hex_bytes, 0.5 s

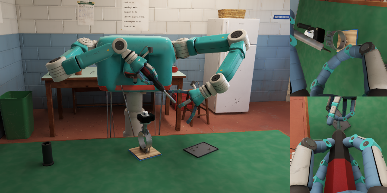R 39 243 1163, 71 70 -3, -50 47 -73, 21, tips 0 -17 123, 18 0 123, 0 18 123, -16 0 123. L 161 370 1157, -80 57 16, 30 16 94, 0, tips 0 5 110, 82 0 118, 0 -4 109, -82 0 118. Base. Camera 587, 0 27 96, 100 -1 0

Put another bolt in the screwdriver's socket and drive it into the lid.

800800800800800800F37800800800800800800800800800800800800800800800800800800EDF80081C80C8538007BC8007DA80C7DA8007D8800800800
